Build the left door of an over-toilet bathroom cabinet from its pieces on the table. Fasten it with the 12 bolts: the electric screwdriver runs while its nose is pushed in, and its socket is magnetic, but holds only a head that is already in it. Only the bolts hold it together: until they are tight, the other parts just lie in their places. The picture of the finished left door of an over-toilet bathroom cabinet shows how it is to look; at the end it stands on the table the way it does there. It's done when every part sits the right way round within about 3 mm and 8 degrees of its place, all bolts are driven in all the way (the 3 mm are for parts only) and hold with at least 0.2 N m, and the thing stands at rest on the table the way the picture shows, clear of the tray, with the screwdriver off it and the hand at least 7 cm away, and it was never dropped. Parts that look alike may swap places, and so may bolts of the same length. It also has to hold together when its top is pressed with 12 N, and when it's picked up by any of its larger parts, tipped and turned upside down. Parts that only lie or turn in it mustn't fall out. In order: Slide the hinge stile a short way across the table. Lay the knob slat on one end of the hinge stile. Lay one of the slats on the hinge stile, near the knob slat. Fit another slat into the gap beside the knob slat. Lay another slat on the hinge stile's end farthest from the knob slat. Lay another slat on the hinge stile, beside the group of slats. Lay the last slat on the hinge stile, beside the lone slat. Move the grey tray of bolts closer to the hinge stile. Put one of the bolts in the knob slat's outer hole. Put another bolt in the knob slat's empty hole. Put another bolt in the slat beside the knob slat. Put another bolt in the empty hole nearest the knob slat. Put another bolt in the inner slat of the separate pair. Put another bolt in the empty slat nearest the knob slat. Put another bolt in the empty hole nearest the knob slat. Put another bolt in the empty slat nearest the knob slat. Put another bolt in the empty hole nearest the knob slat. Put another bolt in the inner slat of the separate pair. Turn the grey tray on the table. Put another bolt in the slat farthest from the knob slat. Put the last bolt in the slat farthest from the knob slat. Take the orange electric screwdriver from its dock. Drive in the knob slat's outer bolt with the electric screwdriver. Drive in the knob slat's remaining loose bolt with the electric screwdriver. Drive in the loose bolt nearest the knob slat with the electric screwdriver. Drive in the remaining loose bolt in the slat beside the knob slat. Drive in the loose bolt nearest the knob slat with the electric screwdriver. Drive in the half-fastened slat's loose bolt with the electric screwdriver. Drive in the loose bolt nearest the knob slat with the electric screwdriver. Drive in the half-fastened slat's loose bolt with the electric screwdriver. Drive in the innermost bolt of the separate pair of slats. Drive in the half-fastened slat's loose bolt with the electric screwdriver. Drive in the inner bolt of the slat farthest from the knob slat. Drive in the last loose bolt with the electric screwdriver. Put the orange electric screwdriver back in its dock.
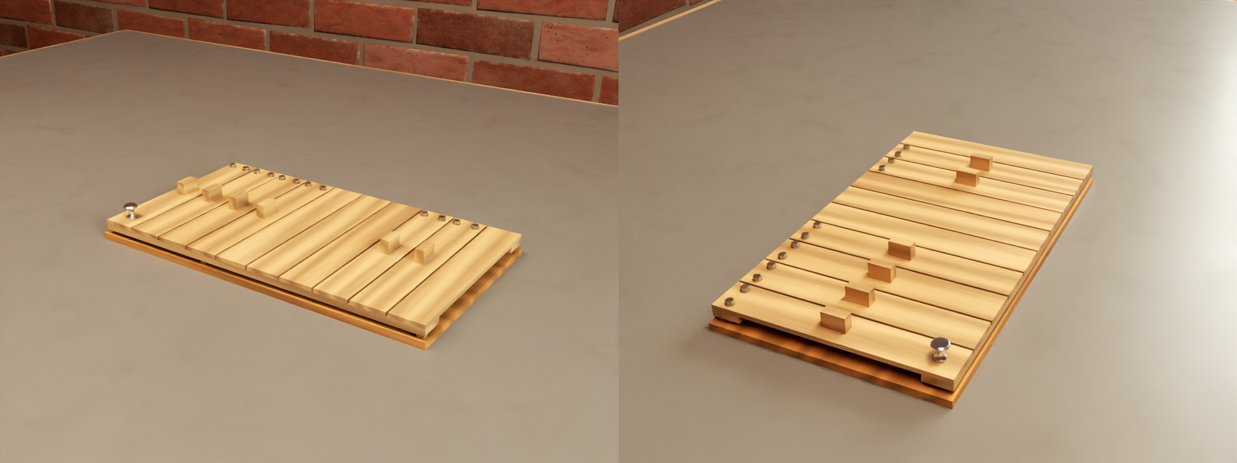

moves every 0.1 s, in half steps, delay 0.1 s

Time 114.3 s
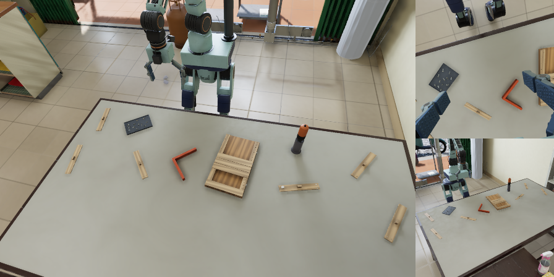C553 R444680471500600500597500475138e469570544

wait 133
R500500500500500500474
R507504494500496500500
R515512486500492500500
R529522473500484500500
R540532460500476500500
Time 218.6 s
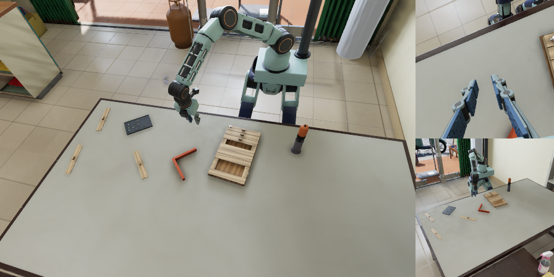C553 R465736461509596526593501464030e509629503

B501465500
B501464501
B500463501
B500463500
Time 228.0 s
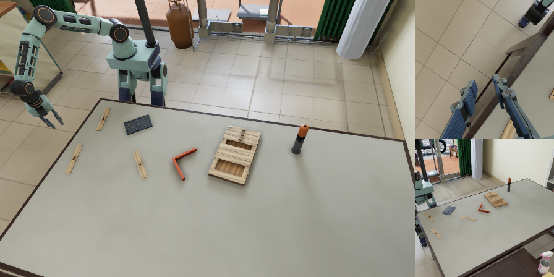C553 R279735463491599511579500562034e299630533

R558500413494446493500
R561502410494446493500
R561506410494448493500
R558506415497450495500
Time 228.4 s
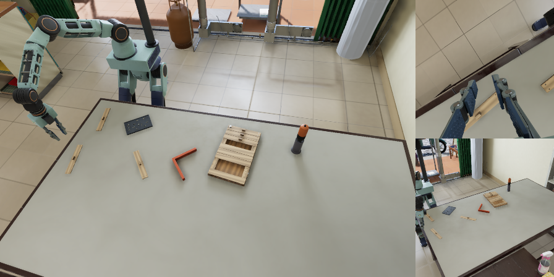C553 R292735443493600504548500588034e304638523

R556508423497452495500
R551512435497460495500
R534516451497472497500
R519520469498482499500
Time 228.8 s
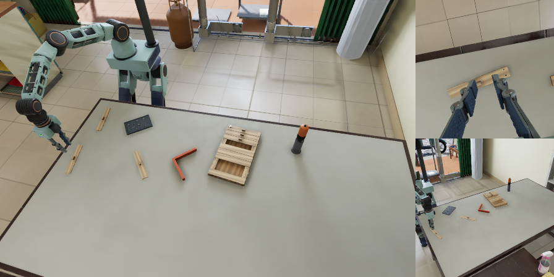C553 R304737426497600501514500599034e312650511

R507518486
R501514496
R500506500500500500500
R500502500
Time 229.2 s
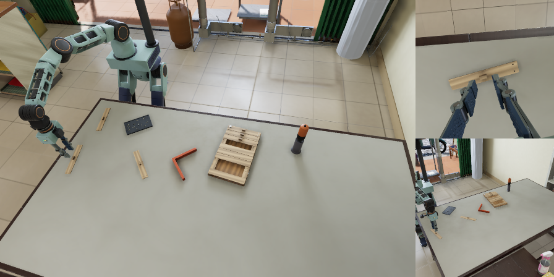C553 R306740422498600500506500600034e315655508

hold
hold
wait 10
R500502500
R500510498499498502500
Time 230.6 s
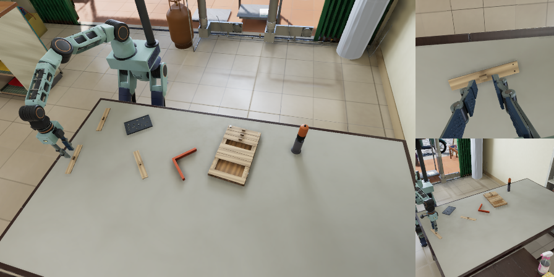C553 R306741422498600500506500600034e315655508

R499520496499498504500
R499530496501498506500e503518493
R498536499501498506500
R498534499499500504500
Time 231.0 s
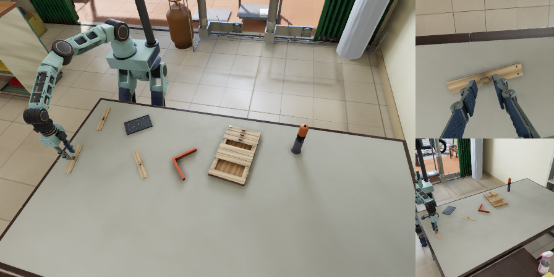C553 R306747421494600500504500600034e316658506

R500526498499500502500
R500516500
R500510500
hold
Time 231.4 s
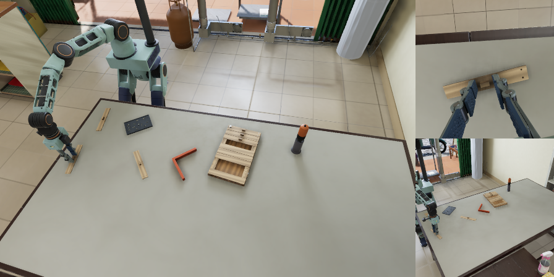C553 R306751421493600500504501600034e316660506

hold
R500500500500500500476
hold
hold
hold
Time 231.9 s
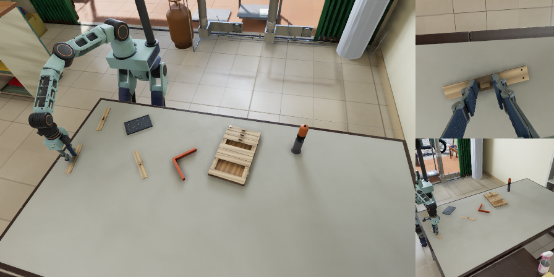C553 R306751421493600500504501600018e316660506

hold
hold
hold
R500498500500500500504
hold
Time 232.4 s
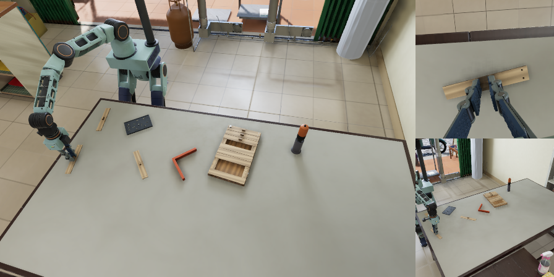C553 R306751421493600500504501600017e316660506

R500500500
hold
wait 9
R500494500
R500484500
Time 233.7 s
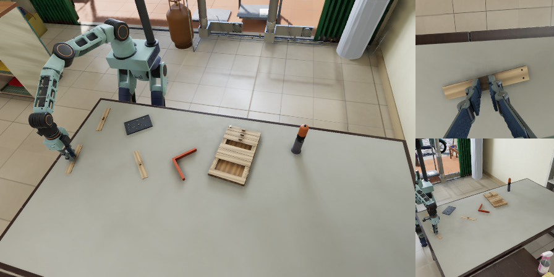C553 R306751421493600500504501600017e316660506

R500470500
R500456500
R500450500
R500454498
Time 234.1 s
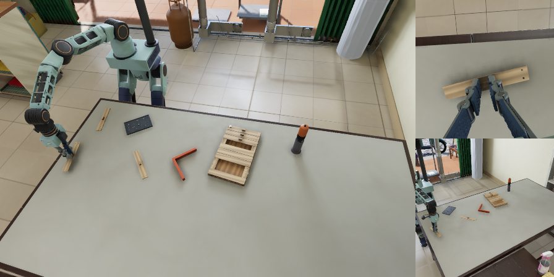C553 R306743421493600499504501600017e316657507

R500464498
R500476500
R500488500
hold
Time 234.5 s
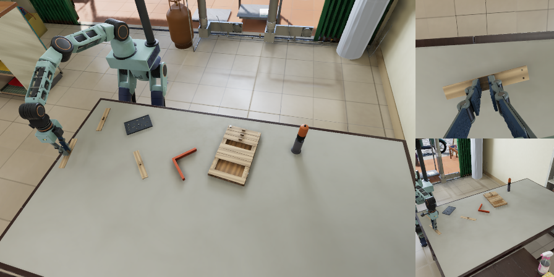C553 R306737421493600500504501600017e317653507

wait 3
B500501500
B500503500
B500506500
B500509500
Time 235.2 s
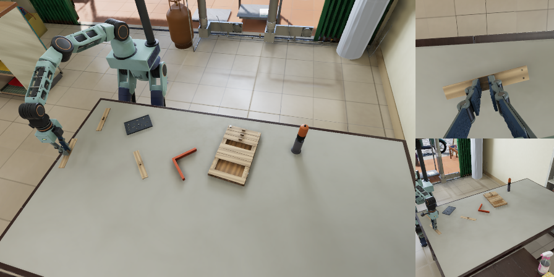C553 R306736421493600500504501600017e318653507

B500511500
B500514499
B500517499
B500519500
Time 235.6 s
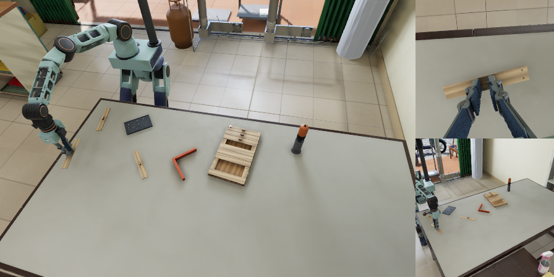C553 R311736420493600500504501600017e322653506

B500522500
B499524499
B499526499
B500527500
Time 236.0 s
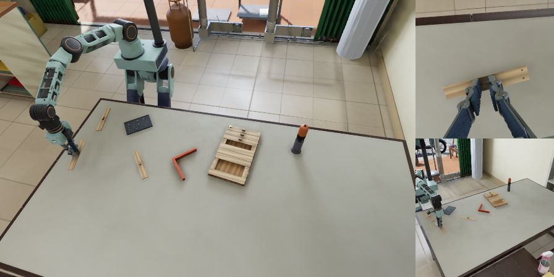C553 R321736418493600500505501600017e334653504

B500529500
B500532499
B500533499
B500535499
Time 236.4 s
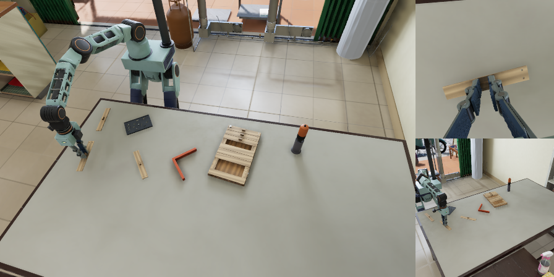C553 R332736415493600500505501600017e344653502

B500536499
B499537499
B499537499
B500539499
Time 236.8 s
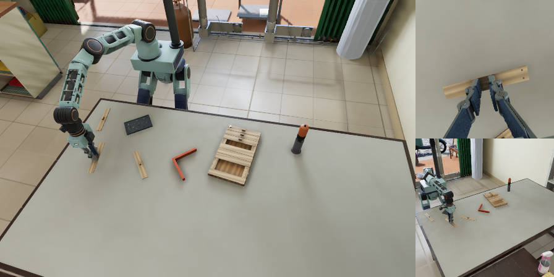C553 R347736412493600500505501600017e359653498

B500539499
B500539499
B500539499
B499539499
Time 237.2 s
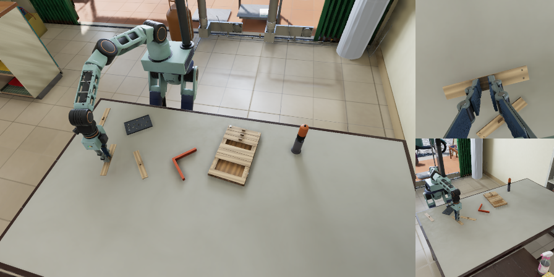C553 R365736408493600500505501600017e380653494

B499539499
B500538499
B500537499
B500537499
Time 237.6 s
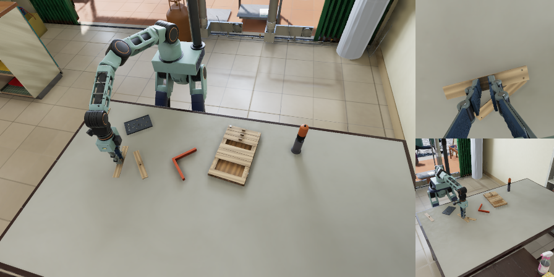C553 R381736404493600500506501600017e396653490

B500536499
B500535500
B499533500
B499532499
